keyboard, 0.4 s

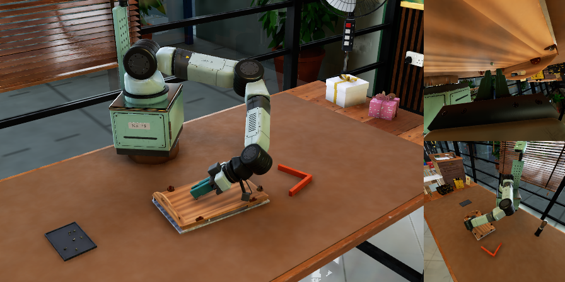R -66 819 1287, -82 56 13, -15 0 -99, 11. Camera 875, -1 45 89, 100 2 0

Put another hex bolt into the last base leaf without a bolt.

> d1 f7
